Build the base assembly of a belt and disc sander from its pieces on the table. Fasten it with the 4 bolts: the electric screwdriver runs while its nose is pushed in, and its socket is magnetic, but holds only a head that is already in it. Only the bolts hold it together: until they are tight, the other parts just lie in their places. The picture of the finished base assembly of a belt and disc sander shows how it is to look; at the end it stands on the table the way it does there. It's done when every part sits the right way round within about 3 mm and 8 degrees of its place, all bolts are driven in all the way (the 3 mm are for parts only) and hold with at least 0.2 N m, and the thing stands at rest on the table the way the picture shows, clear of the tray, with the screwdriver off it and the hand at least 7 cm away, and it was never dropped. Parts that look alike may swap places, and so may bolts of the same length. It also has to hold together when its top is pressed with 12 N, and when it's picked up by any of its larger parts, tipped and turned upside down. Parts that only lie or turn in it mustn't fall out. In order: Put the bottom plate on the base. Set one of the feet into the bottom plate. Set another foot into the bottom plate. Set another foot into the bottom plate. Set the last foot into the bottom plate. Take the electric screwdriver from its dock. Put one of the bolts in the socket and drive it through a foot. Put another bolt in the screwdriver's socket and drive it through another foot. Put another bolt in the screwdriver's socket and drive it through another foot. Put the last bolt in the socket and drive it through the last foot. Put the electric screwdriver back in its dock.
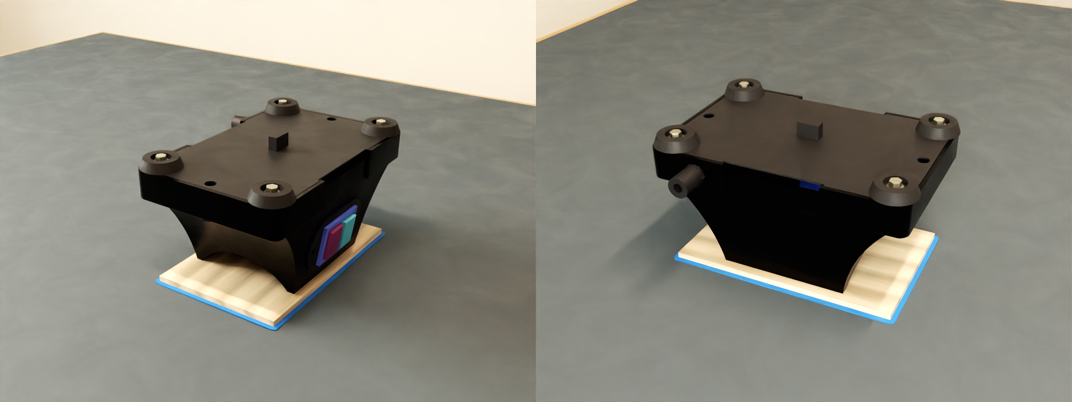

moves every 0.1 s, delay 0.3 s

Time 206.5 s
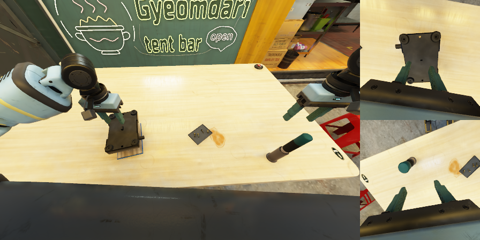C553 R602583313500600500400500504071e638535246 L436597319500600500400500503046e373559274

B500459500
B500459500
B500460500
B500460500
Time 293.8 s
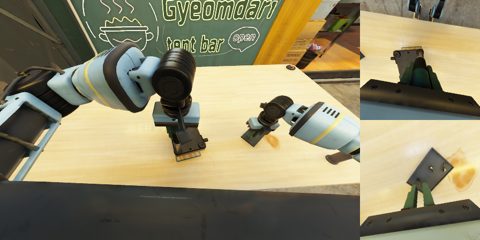C553 R592636326501600501600499500015e629567260 L498585297500600501400500503032e423547303

hold
hold
hold
hold
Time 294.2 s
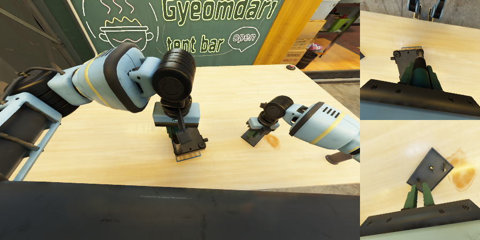C553 R592636326501600501600499500015e629567260 L498586297500600501400500503031e423547303

L500506500
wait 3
L500505500
hold
hold
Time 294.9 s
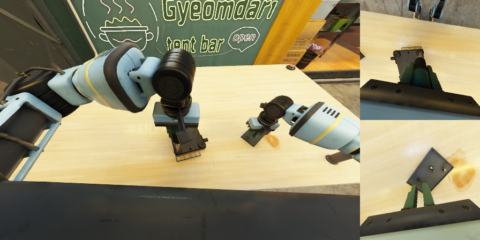C553 R592636326501600501600499500015e629567260 L498586298500600501400500503031e423547303

L500506500
hold
hold
hold
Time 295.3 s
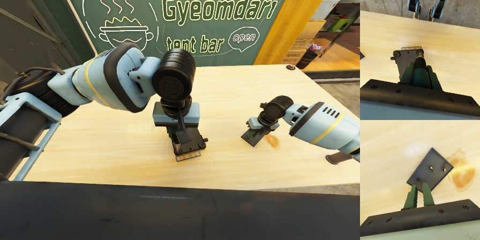C553 R592636326501600501600499500015e629567260 L498586297500600501400500503031e423547303

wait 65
R500501500500500500495 L500505500
R500507500500500501500 L501497501
R499514499 L503486504
R499514499 L510477513
R500511500 L519470523
R501508500 L523472528
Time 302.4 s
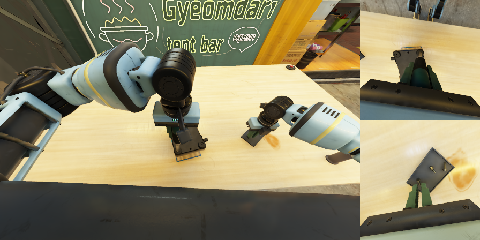C553 R592637326500600501600500500009e629568260 L498585297500600500400500503031e423546303

R500506499 L526475531
L526477532
R500501500499500500491 L525479530
L522483526
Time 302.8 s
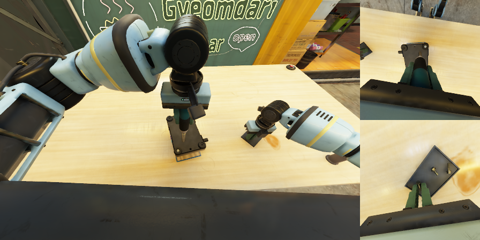C553 R592642326500600501600500500009e628570260 L505574306500600500400500503031e430540304

R500500500500500500500 L517487521
L511491514
L507493508
L503496504
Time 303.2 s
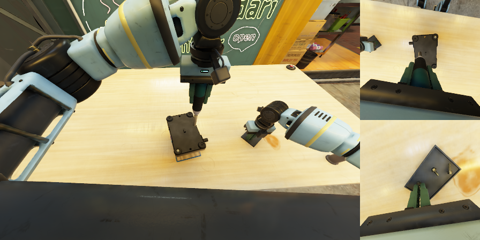C553 R592643326500600500600500500004e628570260 L515566318500600500400500503031e443533304

hold
hold
hold
hold
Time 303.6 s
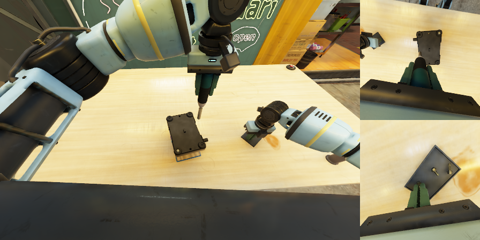C553 R592643326500600501600500500004e628570260 L519563322500600500400500503031e447531303

hold
Re496516494 Le506519501
hold
L500502500
L500499500500500500500
hold
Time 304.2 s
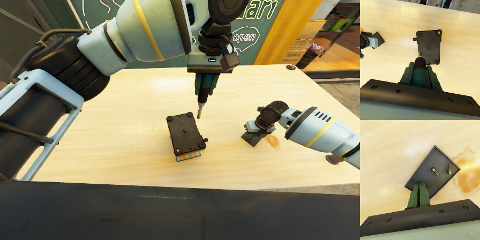C553 R592643326500600501600500500004e628572259 L519563323500600501400500503031e448534303

hold
hold
hold
hold
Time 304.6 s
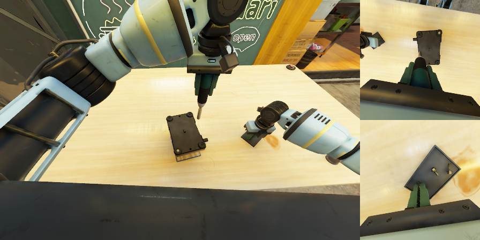C553 R592643326500600500600500500004e627574259 L519563323501600500400501503031e449536303

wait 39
R500499500
R497490499
R494480499500501500500
R489478499500507502500
R484482499500516505500
R481487498498529509500
R480489499496540512500
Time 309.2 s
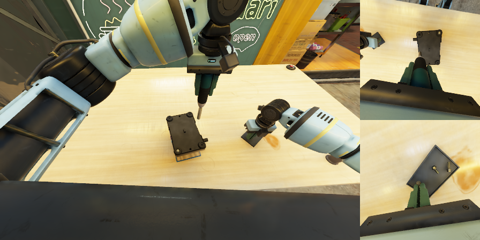C553 R591639326500600501600500499004e628573259 L519563323500600500400500503031e449536303

R480490499494545513500
R480490499492546513500
R480490499490546514500
R480490499488546514500e502503495
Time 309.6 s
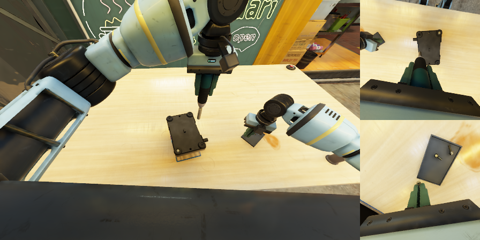C553 R582632325486599501587513452004e628574258 L519563323501600500400501503031e449536303

R480490499485545514500
R480490499483544514500
R479490499480543514500
R479490498478542514500
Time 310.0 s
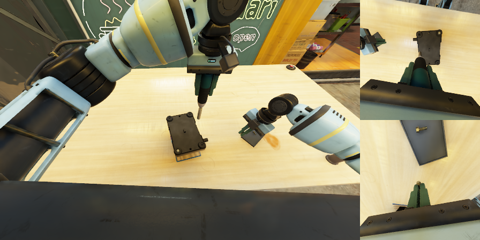C553 R574628324469595502541515410004e628575256 L519563323501600500400501503031e449536303

R480489499476541514500
R480489499475539515500e500503496
R480489499473538515500
R481490498470537514500
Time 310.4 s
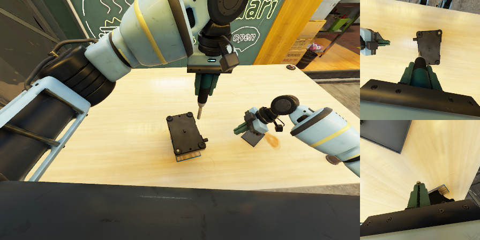C553 R565624324451587502478489403004e628578255 L519563323501600500400501503031e449536303

R481490498468535514500
R481489498467533515500
R480489498466531515500
R480489498464530515500e499504498
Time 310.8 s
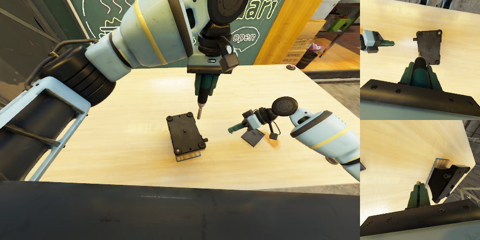C553 R556619323432574502436443449004e627580253 L519563323501600500400501503031e449536303

R480489498462528515500
R481489499461526515500
R481489500460523515500
R481488500459522515500
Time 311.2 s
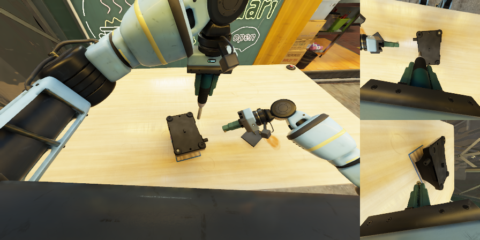C553 R548614323420560502440420508004e626582252 L519563323501600500400501503031e449536303

R481489499458520515500e497504501
R481489499457517515500
R481489499456515515500
R481490498457512514500
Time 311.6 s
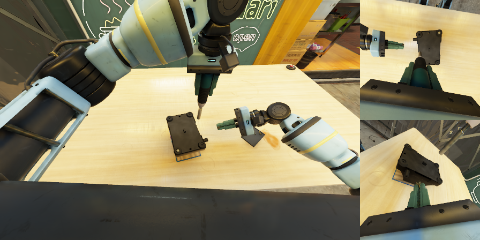C553 R540610323409542503471435570004e625585252 L519563323501600500400501503031e449536303

R480492498471507510500
R478493499488503504500
R478494499
R478496499
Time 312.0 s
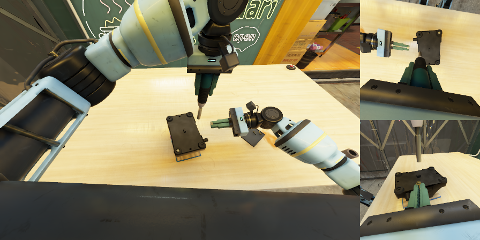C553 R531605322402522503502495600004e622588253 L519563323500600500400500503031e449536303

R480498499
R484498500
R491498500e498498505
R497500500
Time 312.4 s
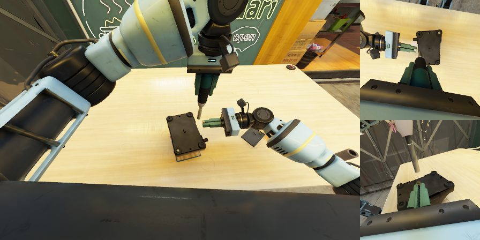C553 R521603322402520503503500600004e618589257 L519563323500600500400500503031e449536303

hold
hold
hold
hold
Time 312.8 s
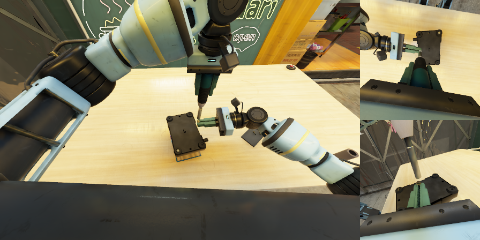C553 R518602322402520503503500600004e618588258 L519563323501600500400501503031e449536303

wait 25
L500502498
L500505497
L500505498
R500499500 L500503499
L500502499
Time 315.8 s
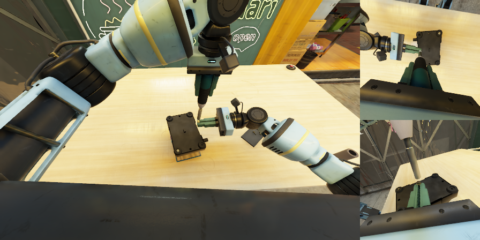C553 R518602322402520503503500600004e618588258 L519564322501600500400501503031e449536303

L500502500
L500502500
L500503500
L500503500
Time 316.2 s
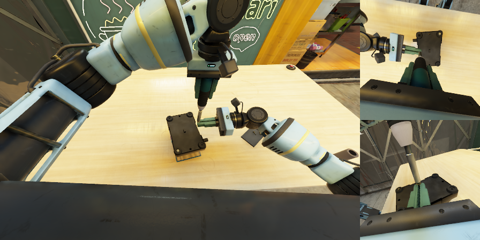C553 R518602322402520503503500600004e618588258 L519565322501600500400501503031e448538304

L500504500
L500505500
L500505500
L500504500
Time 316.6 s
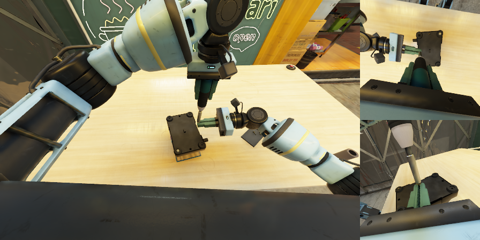C553 R518603322402521503503500600004e618588258 L519566322501600500400501503031e448538304

hold
hold
hold
hold
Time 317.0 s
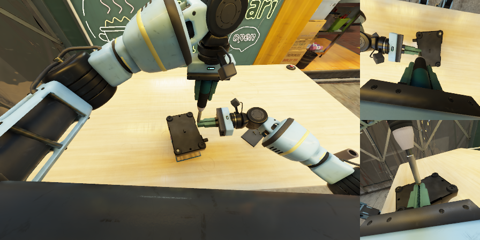C553 R518603322402521503503500600004e618588258 L519567322500600500400500503031e448539304

hold
hold
hold
Le509524498
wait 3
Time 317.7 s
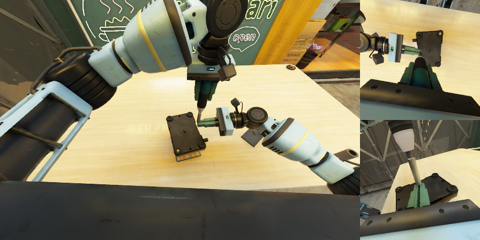C553 R518602322402521503503499600003e618588258 L519567322500600500400500503031e450543304

hold
hold
hold
hold
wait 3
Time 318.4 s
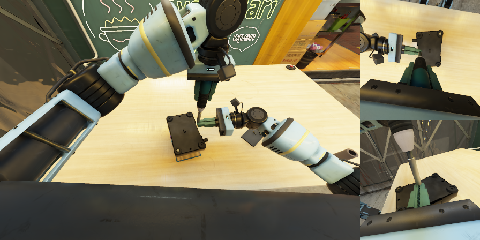C553 R518603322402521503503500600003e618588258 L519568322500600500400500503031e451545303

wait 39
R500499500500500501519
hold
hold
hold
R504500499
R515498499
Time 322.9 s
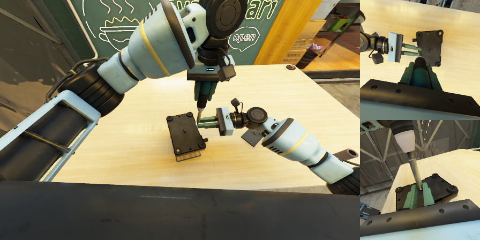C553 R518602322402520503503499600022e618589258 L519568322500600500400500503031e451545303

R526497499
R533499501
R533502502505499498503
R528505502519495494500
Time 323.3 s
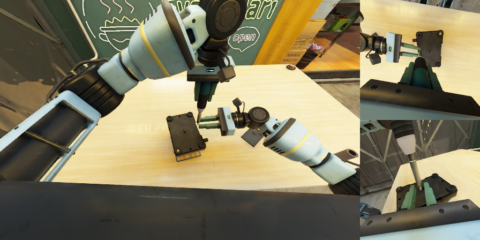C553 R521602322402520503503500600022e619588257 L519568322501600500400501503031e451545303

R523507502533491490496 L499500503
R522509502541487487500e506493499 L496501514e494488501
R522510503543485485500 L493503527e490478502
R521510503543482485500 L490504537e491473501
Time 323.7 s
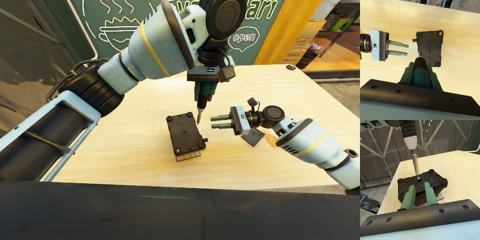C553 R534602322403523503500487599025e624586253 L519568322501600500400500503031e450545303

R521510503542480486500 L489506539e495476499
R522509504541478486500 L491506533e499482499
R522510504540476485500 L494507524
R521510503539474486500 L496508516
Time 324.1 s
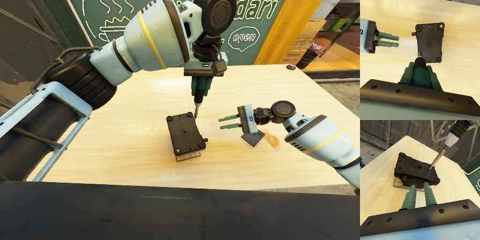C553 R543606323409541502472435571021e626583252 L516570332500600500400500503031e448538304

R521509503537472486500 L497507512
R521510502536470486500 L497510507
R521509503535469486500e502492503 L498510504
R521509503533467486500
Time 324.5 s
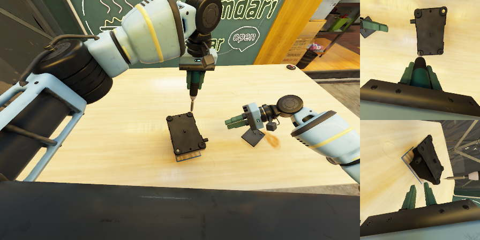C553 R552610325419558502442419509021e627581252 L513573343501600500400501503031e448534303

R522509503531466486500
R522510502529464486500
R523509502528463486500
R522508503526461486500 L500499500
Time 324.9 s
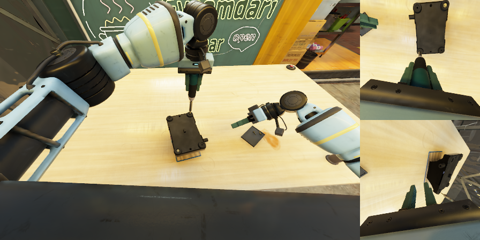C553 R562614326432573501439445443021e628578254 L512577345501600500400501503031e448536303

R522508503525460486500
R522509503522459486500
R523509503520457486500e502491505
R522507504518456487500
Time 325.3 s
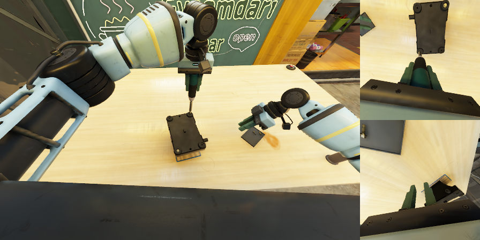C553 R573619327450587501484492402021e628576255 L512577345501600500400501503031e448536304

R523507503516456487500
R523507503514456487500
R524508503512455486500
R523509503509454486500
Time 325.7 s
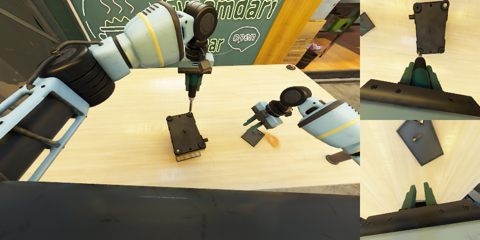C553 R583622329468595501547517413021e629573257 L512577345501600500400501503031e448536303

R522509503507453487500
R521510503505453487500
R521512503503458488500
R519515502501474493500
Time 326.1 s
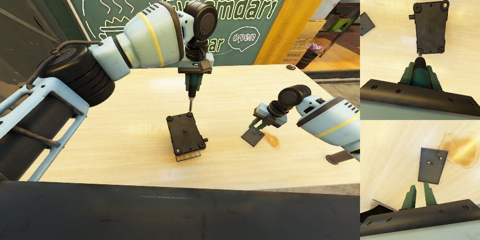C553 R592625330485599501589515457021e629571258 L512577345501600500400501503031e448536303

R516518502500489497500
R510518501
R504515500
hold
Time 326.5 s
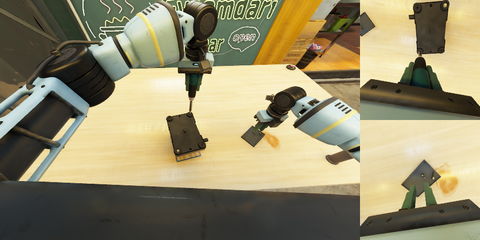C553 R601631332500600501599500514021e628571259 L512577345501600500400501503031e449536303

R500502500
hold
hold
hold
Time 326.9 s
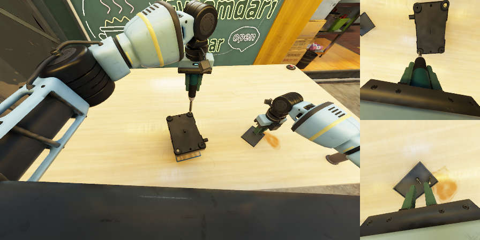C553 R603636332501600501599499515021e628572259 L512577345501600500400501503031e448536303

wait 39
L500500500
L500502501
L500504502
L500504501
L499504500
L499503500
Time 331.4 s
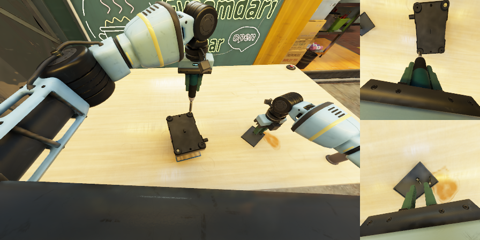C553 R603636332500600501599499515021e628573259 L512578346501600500400501503031e449536303

L500502500
hold
L500500500
L500501500
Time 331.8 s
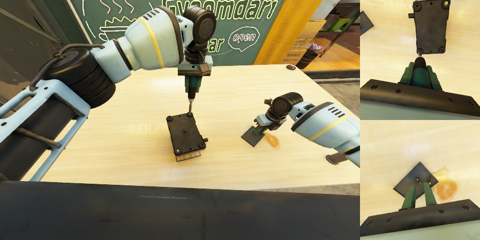C553 R603636332500600501599499515021e628573259 L512580346501600500400501503031e448537304

hold
L500500500
L500500500
hold
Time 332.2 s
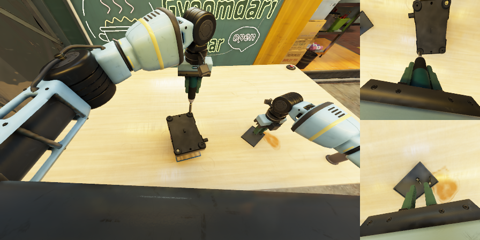C553 R603636332500600501599499515021e628573259 L512581346501600500400501503031e448538304

L500501500
hold
L500501499
hold
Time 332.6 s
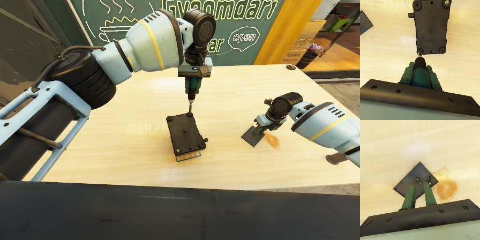C553 R603636332500600501599499515021e628573259 L512581346501600500400501503031e448538304

L500500500
L500500500
L500501500
L500501500
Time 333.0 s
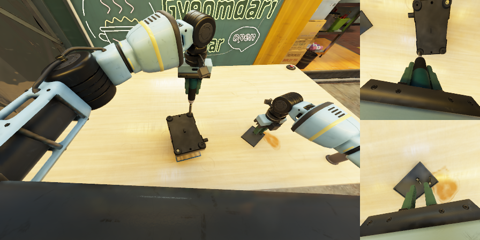C553 R603636332500600501599499515021e628573259 L512582346501600500400501503031e448539304

hold
hold
hold
hold
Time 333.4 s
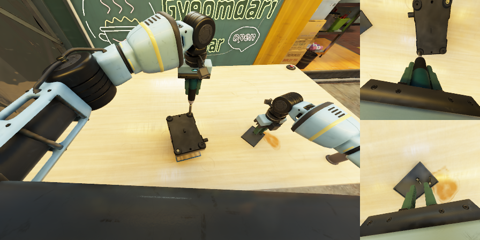C553 R603636332500600501599499515021e628573259 L512583346501600500400501503031e448539304

hold
Le514544496
hold
R500500500
hold
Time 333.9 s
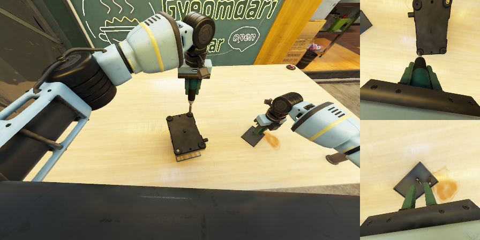C553 R603636332500600501599499515021e628573259 L512583346501600500400501503031e448539304

hold
hold
hold
hold
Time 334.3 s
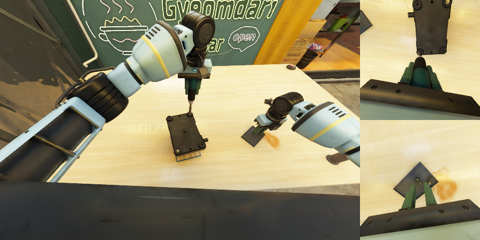C553 R603636332500600501599499515021e628572259 L512582346501600500400501503031e452550303

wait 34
L500500500
L500503500
L500505500
L500507500
L500507500
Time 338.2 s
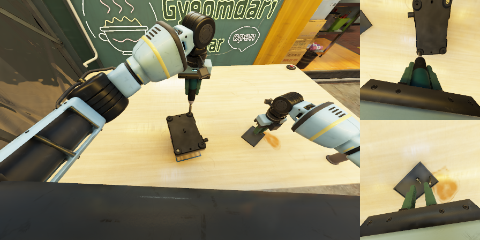C553 R603636332500600501599499515021e628572259 L512583346501600500400501503031e452550303

hold
L500505500
L500506500
hold
